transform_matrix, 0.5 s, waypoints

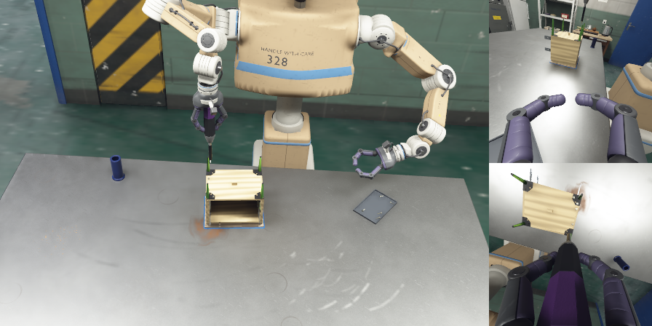R 359 -278 347, -4 -1 -100, 28 -96 0, 26, tips 0 -25 146, 0 17 146. L 277 231 132, 20 -93 -31, -94 -27 20, 13, tips 0 15 130, 0 -14 130. Base. Camera 1726 -138 1416, -75 -1 -66, -4 100 3
right matrix: 0.960 0.277 -0.037 0.359 0.277 -0.961 -0.009 -0.278 -0.038 -0.002 -0.999 0.347; gripper: 0.026; thumb: 0.000 -0.025 0.146; index: 0.000 0.017 0.146
left matrix: 0.268 -0.943 0.200 0.277 -0.252 -0.269 -0.930 0.231 0.930 0.199 -0.309 0.132; gripper: 0.013; thumb: 0.000 0.015 0.130; index: 0.000 -0.014 0.130
base: 0.000 0.000 0.000

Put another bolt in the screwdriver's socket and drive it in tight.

right matrix: 0.965 0.258 -0.040 0.359 0.258 -0.966 -0.013 -0.281 -0.042 0.002 -0.999 0.306; gripper: 0.011; thumb: 0.000 0.002 0.134; index: 0.000 -0.020 0.124
left matrix: 0.494 -0.860 0.131 0.283 -0.659 -0.468 -0.588 0.329 0.567 0.204 -0.798 0.089; gripper: 0.012; thumb: 0.000 0.014 0.130
